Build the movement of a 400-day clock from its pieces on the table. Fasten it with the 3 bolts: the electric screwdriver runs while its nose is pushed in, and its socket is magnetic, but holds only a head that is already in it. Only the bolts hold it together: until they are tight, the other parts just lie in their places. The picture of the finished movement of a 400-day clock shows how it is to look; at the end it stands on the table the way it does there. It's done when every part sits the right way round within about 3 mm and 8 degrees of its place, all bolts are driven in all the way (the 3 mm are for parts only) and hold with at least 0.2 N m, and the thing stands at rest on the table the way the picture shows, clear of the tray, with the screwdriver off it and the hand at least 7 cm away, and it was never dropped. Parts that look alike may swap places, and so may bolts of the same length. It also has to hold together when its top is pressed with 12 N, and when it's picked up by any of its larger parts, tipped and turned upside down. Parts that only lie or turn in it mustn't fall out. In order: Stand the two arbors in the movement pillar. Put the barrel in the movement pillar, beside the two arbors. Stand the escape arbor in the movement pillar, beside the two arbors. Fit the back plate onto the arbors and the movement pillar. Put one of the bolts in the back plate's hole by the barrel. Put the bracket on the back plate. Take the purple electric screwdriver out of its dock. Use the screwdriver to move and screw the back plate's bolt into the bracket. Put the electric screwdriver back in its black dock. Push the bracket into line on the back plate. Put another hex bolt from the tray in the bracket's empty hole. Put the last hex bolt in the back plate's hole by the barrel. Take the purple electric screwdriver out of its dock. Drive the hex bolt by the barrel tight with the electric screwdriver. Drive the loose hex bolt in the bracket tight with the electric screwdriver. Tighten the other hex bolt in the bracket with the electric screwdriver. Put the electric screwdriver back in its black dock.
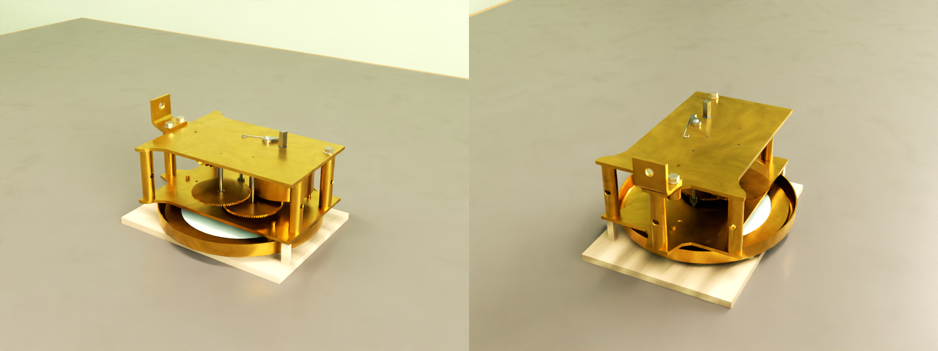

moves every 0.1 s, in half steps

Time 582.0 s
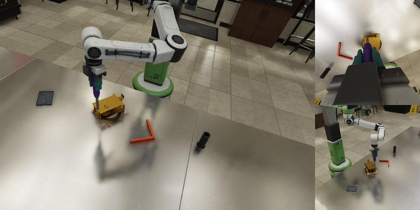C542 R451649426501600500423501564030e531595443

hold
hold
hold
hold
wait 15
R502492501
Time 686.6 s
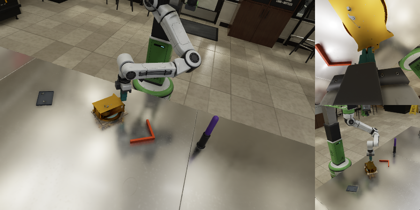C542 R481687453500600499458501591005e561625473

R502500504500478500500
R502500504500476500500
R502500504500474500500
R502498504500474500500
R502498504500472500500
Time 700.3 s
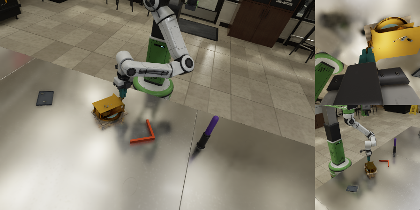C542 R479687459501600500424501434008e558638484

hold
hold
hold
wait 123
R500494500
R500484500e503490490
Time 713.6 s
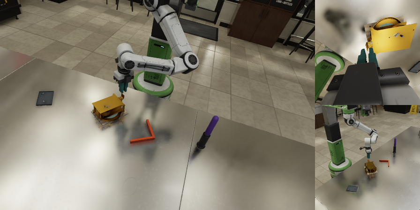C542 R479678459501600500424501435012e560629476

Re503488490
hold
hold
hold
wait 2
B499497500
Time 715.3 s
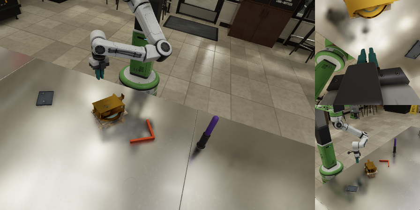C542 R441676482500600500424501435012e525627495

B487446499
B488448499
B488451499
B489456499
B491462499
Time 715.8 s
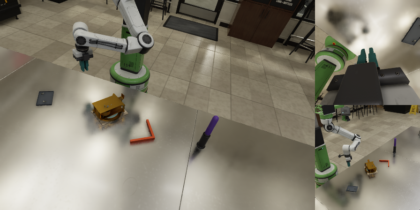C542 R419676494501600500424501435012e500627509

B493468500
B494476500
B496484499
B498492500
hold
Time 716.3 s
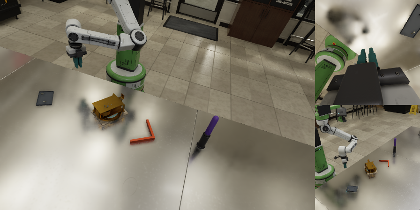C542 R408676500501600500424501435012e489627514

hold
hold
hold
hold
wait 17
R498500499500498500504
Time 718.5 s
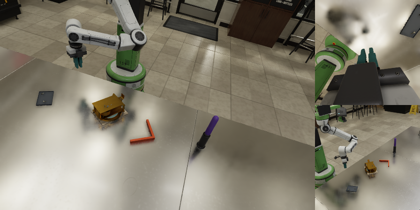C542 R409676500501600500424501435012e490627514

R493504489499492502500
R487510478497484503500
R476518464498472506500
R467524449498460509500
R458532435498448512497
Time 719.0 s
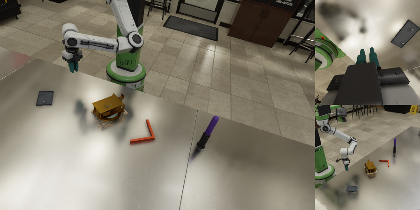C542 R403681491496600499442496418016e485632515

R451536427498440512500e453536502
R448538425498438514500
R448536422498436514500
R447538421500436516500e443532499
R445538422501436517500
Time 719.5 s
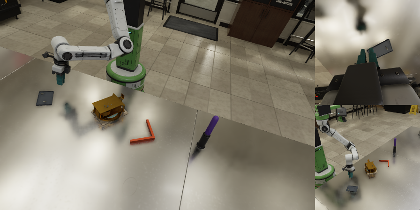C542 R389691471486599494496494400013e471641516

R447536424503436518500
R451534427504440517500e445512490
R459536437504450514500
R467534449502462513500
R476528469499480507500
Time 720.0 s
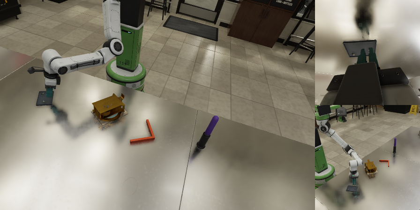C542 R378700455477597491540501408013e457644513

R486520483497492503500
R492512494
hold
hold
R500498500
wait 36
R498500499
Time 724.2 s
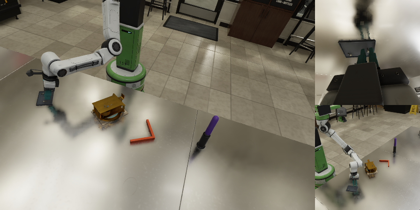C542 R377702453476597489542500409013e455645513

R494500498
R490500497
R488500495500502500500
R488498495
R490500497
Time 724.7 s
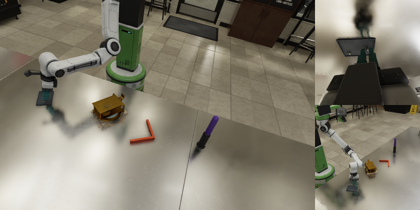C542 R374703452476597489541500409013e453644512

R490502497
R490502494
R490502494
R488502495499502502500
R488502495
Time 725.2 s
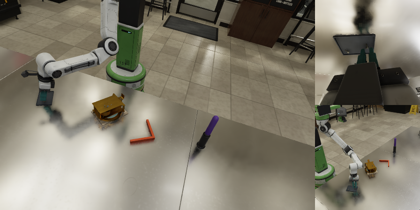C542 R371703451476596489540500408013e450643510

R488502495
R488502498
R493506499
R498508499e497494495
R500510500
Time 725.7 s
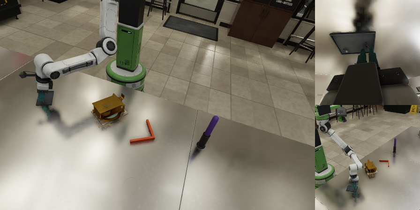C542 R369705451476596489540500408013e448642509

R500510500
R499510502
R500506500
R500506500
R500506500
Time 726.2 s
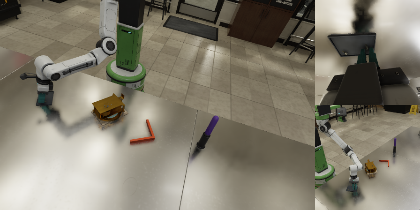C542 R369707450476596489540500408013e448642509

hold
R500504500
R500504500
R500504500
hold
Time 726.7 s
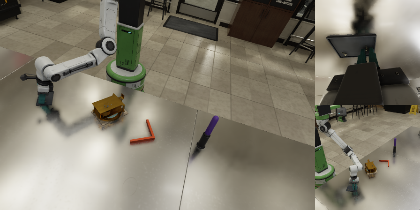C542 R369708450476596489540500408013e447643509

hold
hold
hold
hold
hold
hold
R500500500
R502502501
R502502501500502500500
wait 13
R500500500500500500487
hold
hold
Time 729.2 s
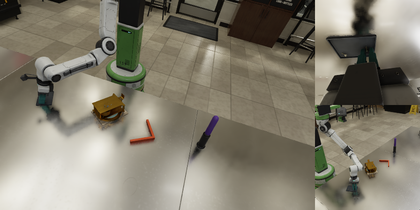C542 R369709450475596489539500408013e448643510

hold
hold
hold
hold
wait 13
R499496502
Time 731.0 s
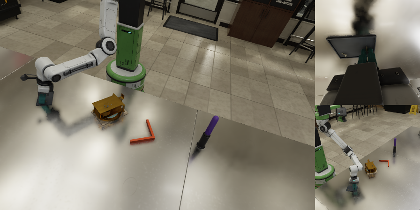C542 R369709450475596489539500408008e448643510

R499484502
R503472500500504497500
R514466496495514490500
R525470495491528482500
R537480490489540475500e517470470
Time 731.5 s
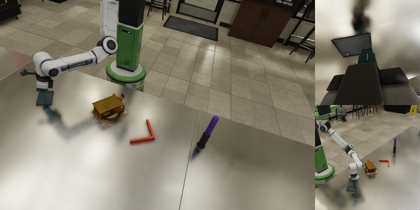C542 R372702450481597488529494405008e450640507

R543488487489550470500
R546490486489554467500
R546490489492556467500
R547490490494556466500e512462471
R547488490497554463500
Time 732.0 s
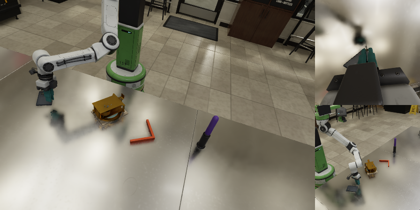C542 R385700447505598482472484405008e453631500

R549488489500554463500
R547488488503554463500
R547488488504554464500e499460473
R546490489505554463500
R546490489510552461500
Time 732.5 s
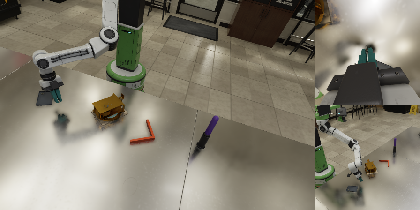C542 R398697443528593477428504431008e454621493

R545488491512550461500
R546486489515550460500
R546488489518550460500e488464480
R546488489519548459500
R544486488521546460500
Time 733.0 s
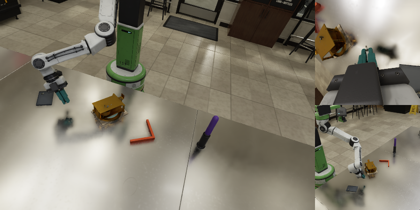C542 R410694440549583472413542472008e451612488

R543486489524544460500
R543486489526544459500
R546486489529542456500
R546486489531540458500e476476488
R544488488532538456500
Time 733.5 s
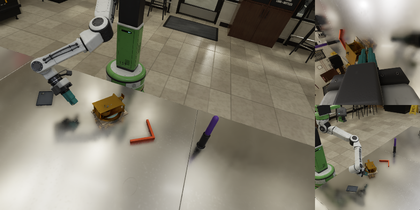C542 R422691437566568469434573518008e447606484

R546486489533536458500
R545484491536534457500
R544482488537532456500
R543482489539530457500
R542484491540526456500
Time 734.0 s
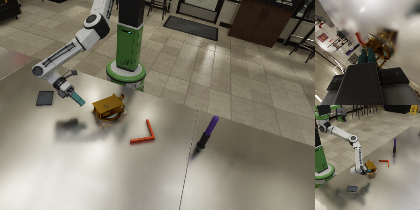C542 R432687434579551467472579555008e442603483

R542484491542524457500e473496498
R540486490543522455500
R542484488545520457500
R542484491545518457500
R543482489546516455500
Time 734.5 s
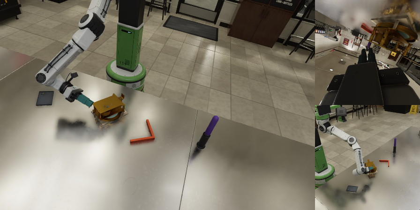C542 R445682431590528466517549586008e436603483

R543482489546514455500
R540484490546510458500
R536488491544506461500
R531496495537504466500
R522504495528502474500e491532511
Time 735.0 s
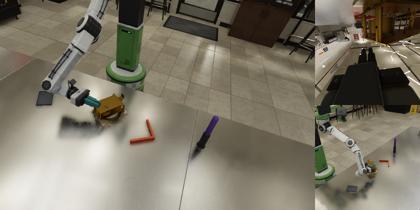C542 R454680429594507466533504594008e432608485

R510516498514502486500
R503520500505500497500
R500512500
hold
hold
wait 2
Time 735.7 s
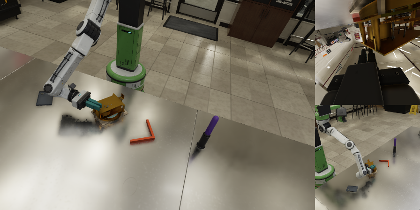C542 R455683428594506467533499594008e430613487

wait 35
R500502500498502499500
R497506500
R497506500
R497506500
hold
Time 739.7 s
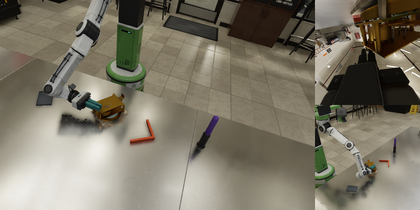C542 R455684428594505466534500594008e429615488

R499504502e503510505
hold
R502502501
R500502500
R500502500
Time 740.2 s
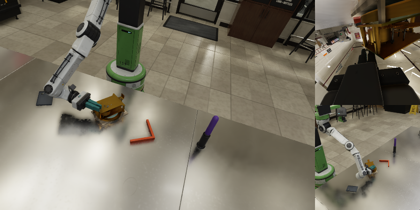C542 R455685428594505466534500594008e429616489

R499502502
R500502500
R502502501
R503502500
R501502498
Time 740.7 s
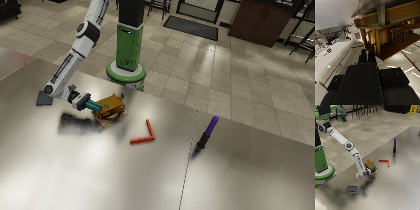C542 R455686428594505466534500594008e429617489

R500502500
hold
R500500500
hold
hold
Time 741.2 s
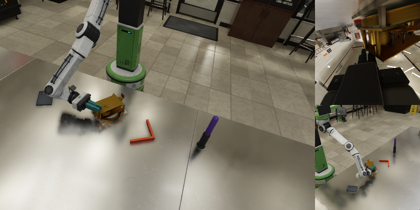C542 R455686428594505466534500594008e429618490

hold
hold
hold
R500500500500500500515
R500500500500500500508
hold
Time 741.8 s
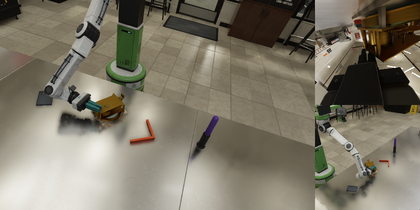C542 R455686428594505466534500594008e429618490

hold
hold
hold
hold
hold
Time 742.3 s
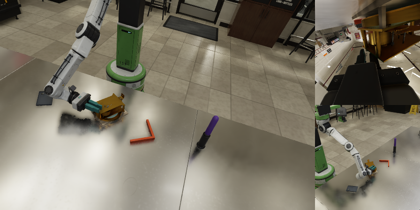C542 R455686428594505466534500594016e429618490

hold
hold
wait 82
R499496502
R497486503
R496476502502500501503
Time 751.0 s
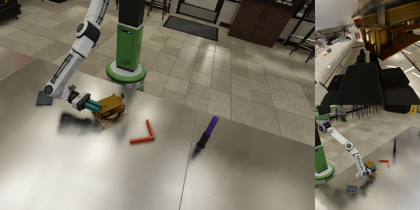C542 R455685428594505466534499594016e429617489

R497472500504500511500
R499478502508500525500
R502488501513500540500
R502500501517498551503
R503504500519498555496
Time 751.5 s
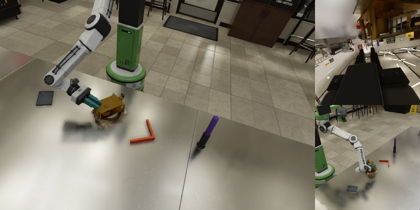C542 R454681429589532467534500594020e446601483

R500506500520500557500
R499506502519500558500
R496506502521498559505
R496504502521498559500
R494504500521500559500
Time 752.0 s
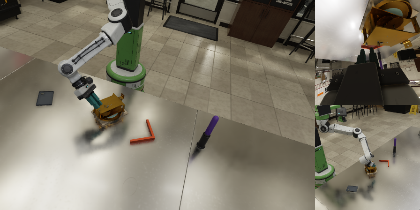C542 R453683429560577478533500594015e471592486

R493504502521500559500
R492502504521498559500
R492498504517498557500
R492500504516500553500
R494506500515500544500
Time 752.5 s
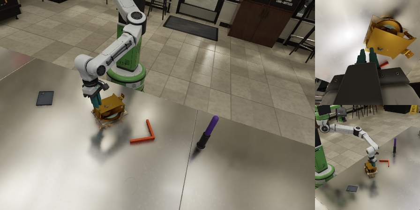C542 R451682430515599494532501595015e488597496

R496514502511500533500
R497518503506500518500
R500518503e499508502
R497512500
hold
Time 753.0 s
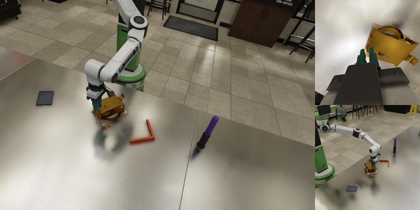C542 R451686430499600499532501595015e489602499

hold
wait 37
R502504501
R503512500500498500500
R503516500
R501514498
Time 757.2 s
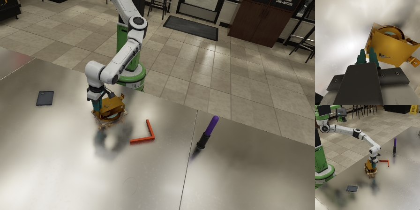C542 R451689430499600499531501595015e489603499

R500510500
hold
hold
R500500500500498500485
hold
